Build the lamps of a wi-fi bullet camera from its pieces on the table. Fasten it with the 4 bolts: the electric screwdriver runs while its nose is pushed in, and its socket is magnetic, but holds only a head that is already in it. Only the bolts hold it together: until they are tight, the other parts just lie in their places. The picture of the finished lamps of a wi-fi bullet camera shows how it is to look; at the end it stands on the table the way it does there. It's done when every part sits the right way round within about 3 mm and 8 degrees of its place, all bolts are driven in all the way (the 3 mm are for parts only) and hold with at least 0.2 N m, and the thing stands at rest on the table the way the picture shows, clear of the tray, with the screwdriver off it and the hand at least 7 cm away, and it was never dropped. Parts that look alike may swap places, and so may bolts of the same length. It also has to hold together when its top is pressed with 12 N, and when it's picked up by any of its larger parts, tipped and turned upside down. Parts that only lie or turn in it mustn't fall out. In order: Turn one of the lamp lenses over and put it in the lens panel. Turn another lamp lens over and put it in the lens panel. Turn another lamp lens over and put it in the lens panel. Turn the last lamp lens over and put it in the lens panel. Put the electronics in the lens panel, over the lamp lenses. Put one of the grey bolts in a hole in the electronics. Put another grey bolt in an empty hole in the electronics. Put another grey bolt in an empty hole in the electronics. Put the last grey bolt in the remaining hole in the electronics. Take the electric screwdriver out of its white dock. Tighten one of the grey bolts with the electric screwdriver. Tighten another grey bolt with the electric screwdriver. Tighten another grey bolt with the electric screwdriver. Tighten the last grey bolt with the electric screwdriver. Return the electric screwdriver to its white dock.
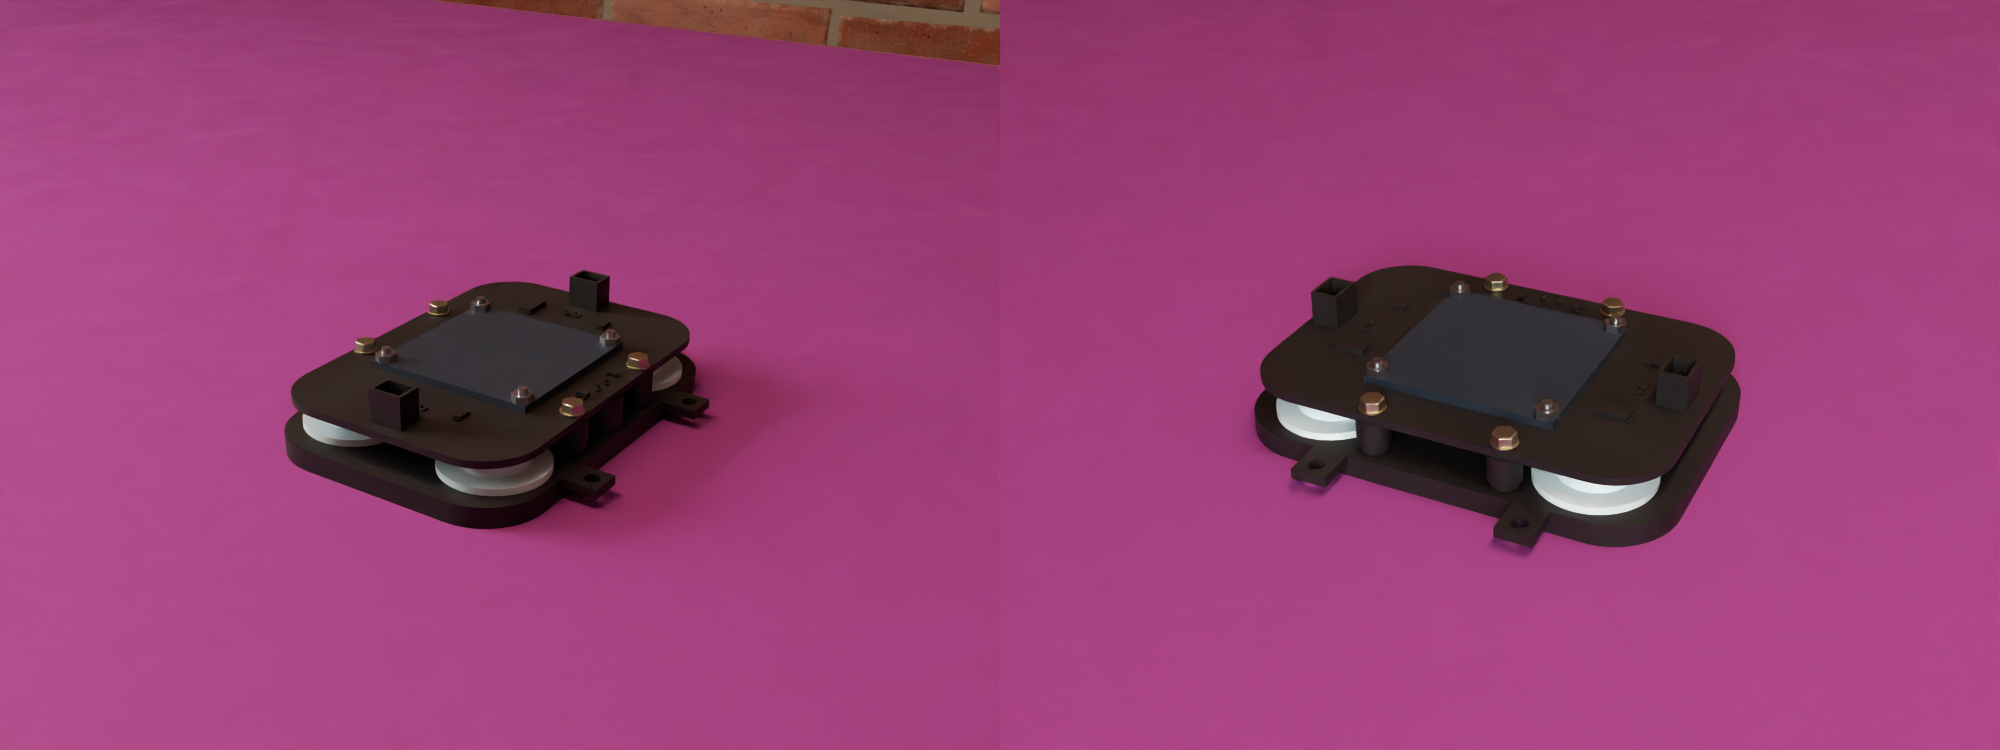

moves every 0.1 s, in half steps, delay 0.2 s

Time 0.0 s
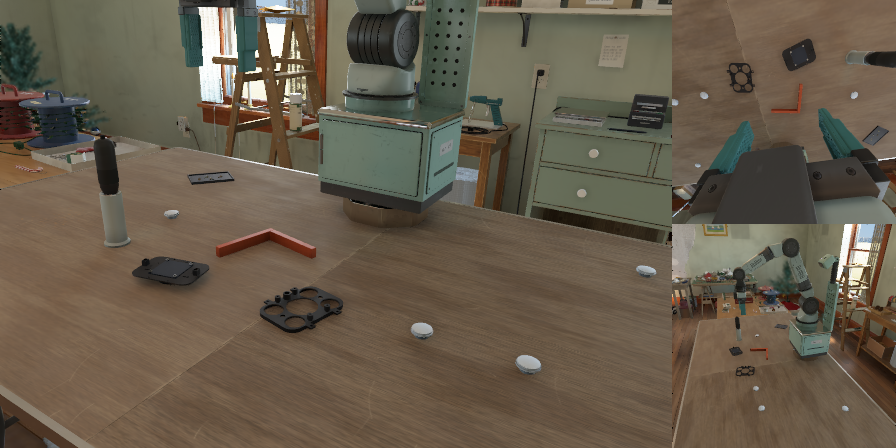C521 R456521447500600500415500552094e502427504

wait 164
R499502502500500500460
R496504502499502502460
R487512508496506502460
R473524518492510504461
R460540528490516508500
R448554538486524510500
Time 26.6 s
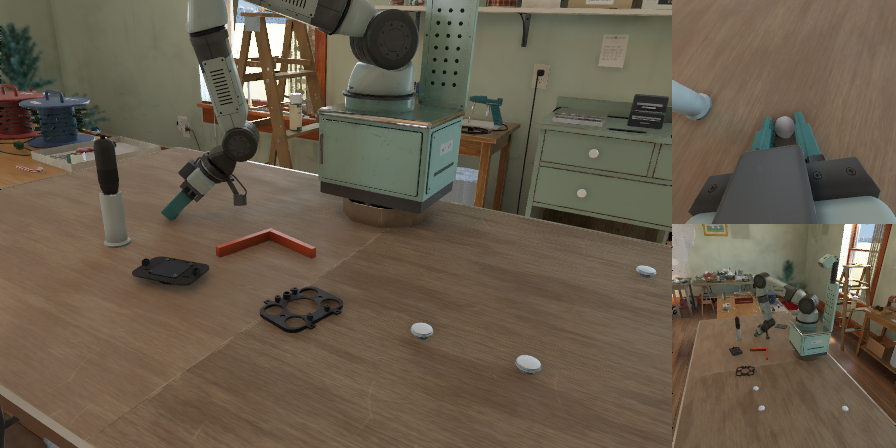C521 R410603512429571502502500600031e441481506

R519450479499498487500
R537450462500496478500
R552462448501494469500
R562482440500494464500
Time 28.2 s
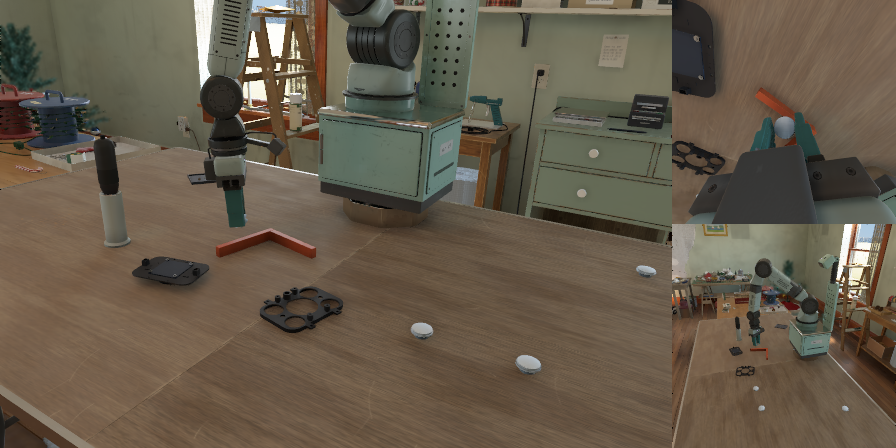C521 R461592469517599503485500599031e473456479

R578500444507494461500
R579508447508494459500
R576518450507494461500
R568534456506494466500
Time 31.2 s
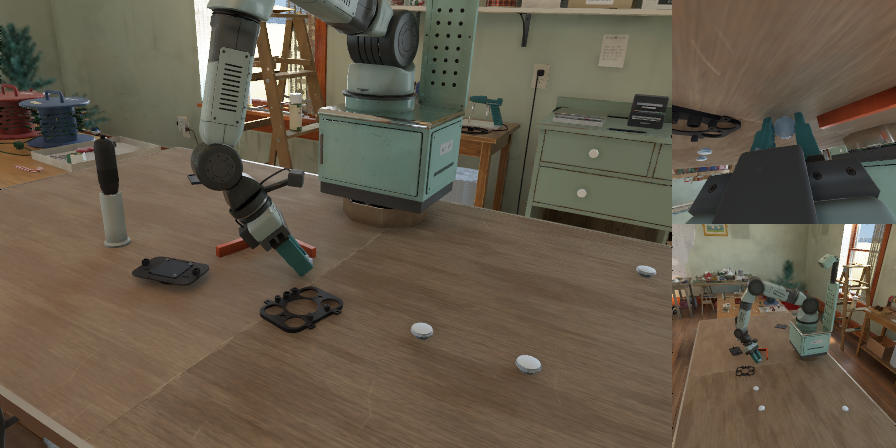C521 R488604450559580514476501597031e472480463

R491502499495500518500
R489502498492502526500
R488502497493502529500
R488504497494500530500
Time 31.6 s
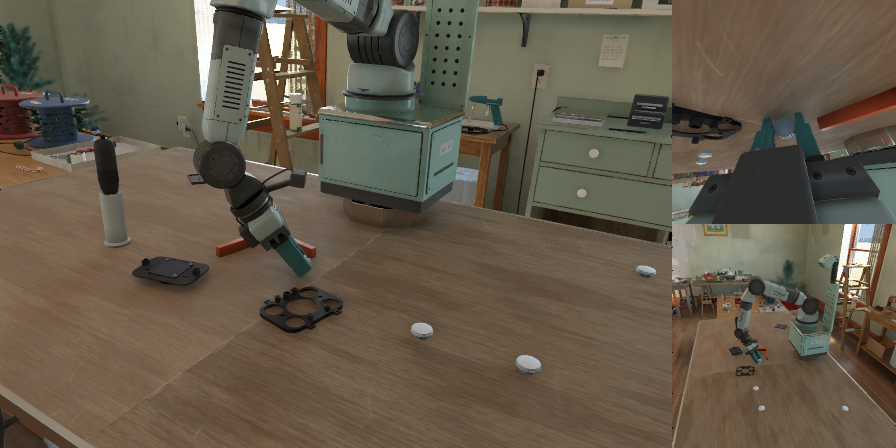C521 R487604450552585512476501597031e474476463

R488504497494500530500
R489504498492500531500
R489506498492500531500
R492506497492500531500
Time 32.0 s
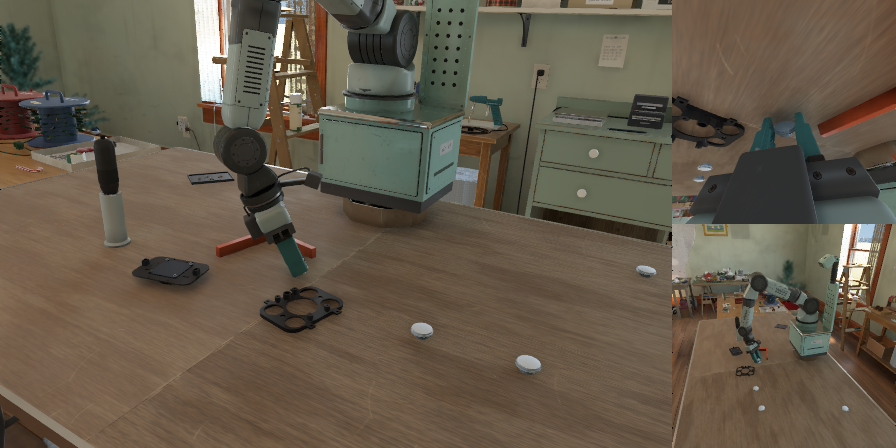C521 R484604450533594508477500597031e481470462

R492506497493500529500
R494506498493500529500
R494506498495500526500
R497502498496500521514
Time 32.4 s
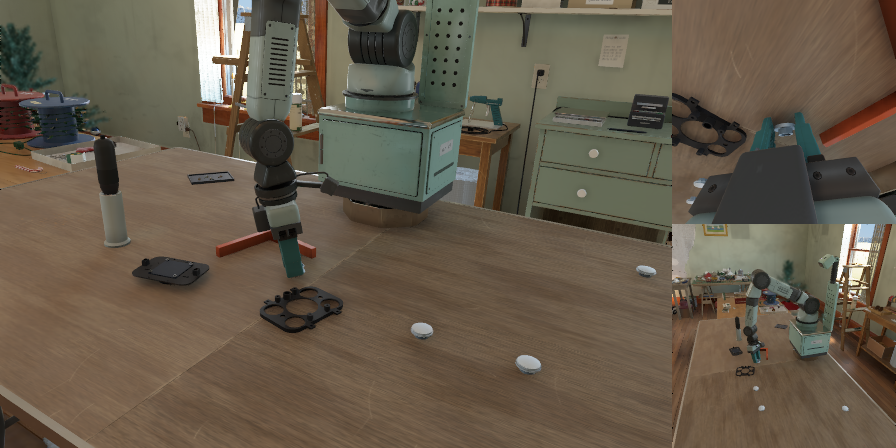C521 R482605449510599502477501597031e486467461

R498502499497500512504
hold
hold
hold
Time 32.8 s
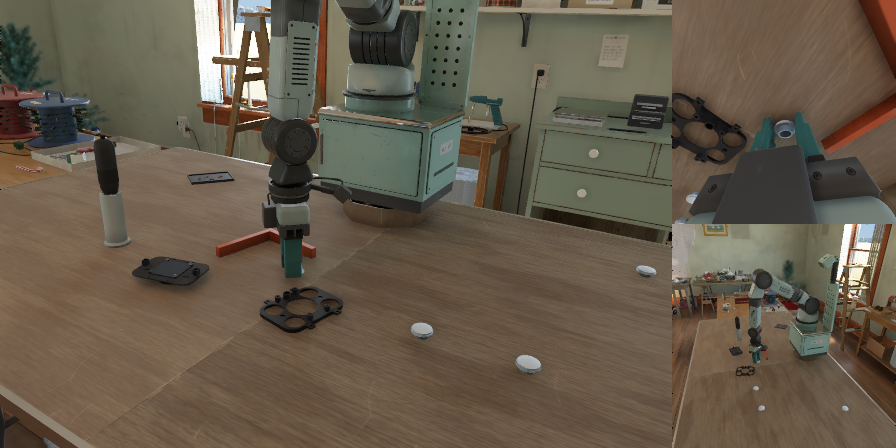C521 R482605449500600500477501597036e490466460

R500496500
R500488500
R500486500
hold
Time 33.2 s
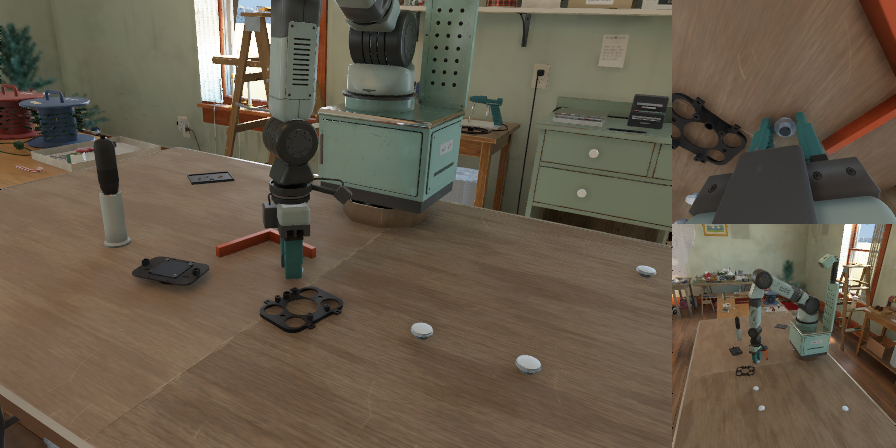C521 R482605449500600500477501597035e490465460

hold
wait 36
R500500500500500500480
hold
hold
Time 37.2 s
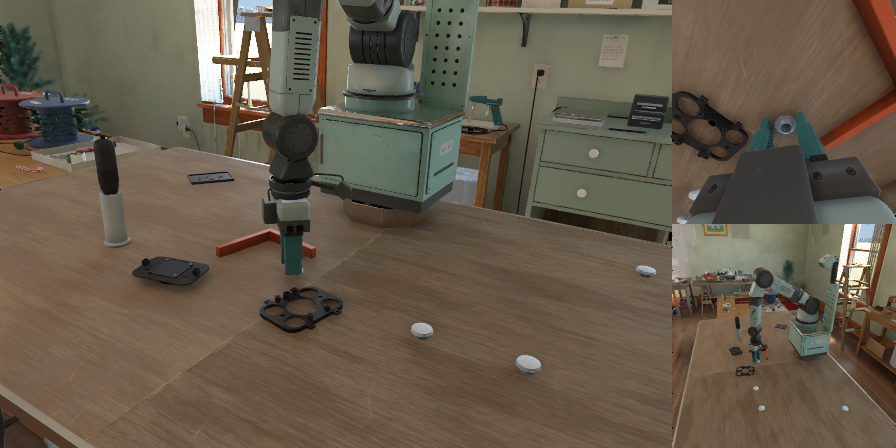C521 R482604449501600500477500597034e491465460

hold
hold
hold
R500496500
R500490500
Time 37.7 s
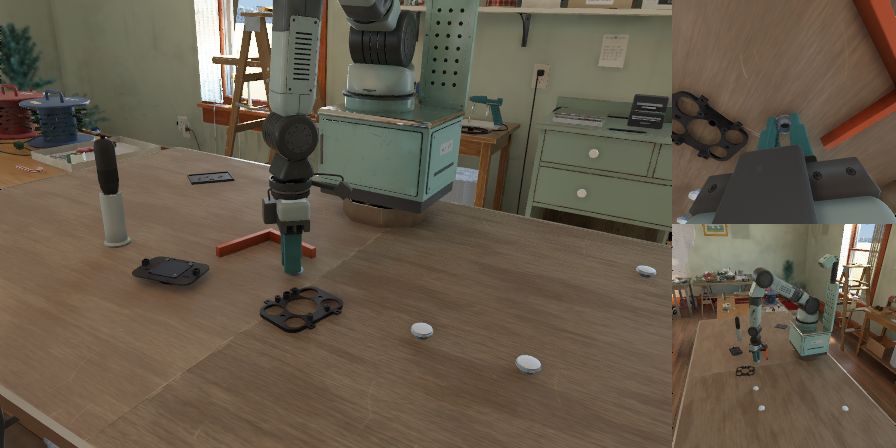C521 R482604449501600500477500597019e491465460

R504484491501500498500
R508480477502500497500
R514482457504500491500
R523490433504500483500
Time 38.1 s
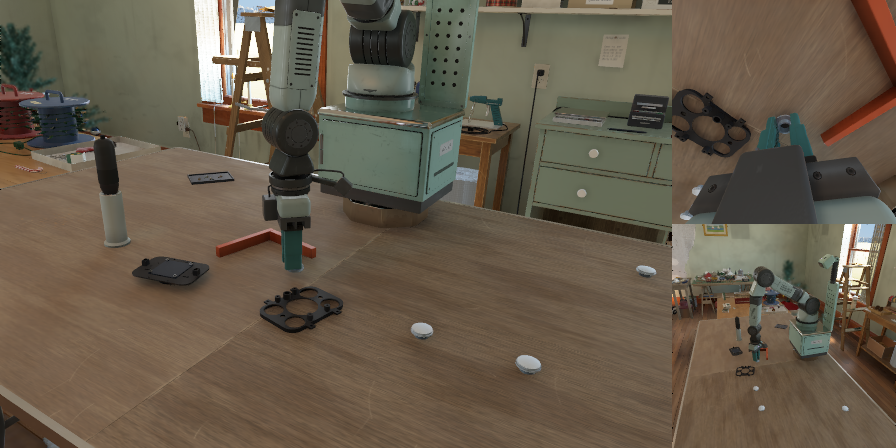C521 R483601447502600500477500597019e495463460

R527498427505500482500
R527502431504500483500
R520502448503500488500
R510504471500500493500
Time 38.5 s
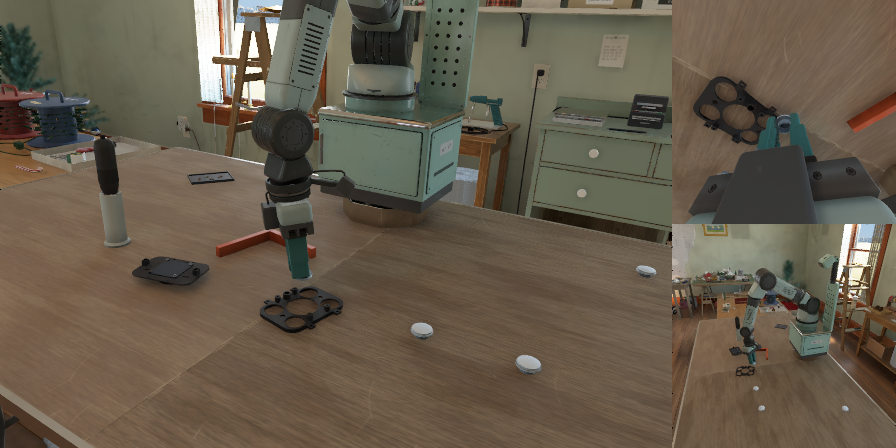C521 R488600431514599504477500597019e501466455

R503506488
R499508497
R500506500
hold
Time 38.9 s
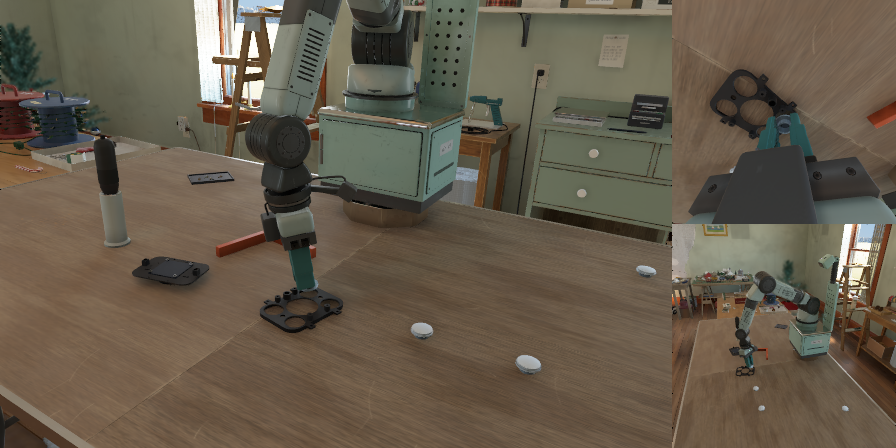C521 R489601429516599504477500597019e501469454

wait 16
R500502500499500502500
R500504500498500503500
R502504501498500503500
R500504500
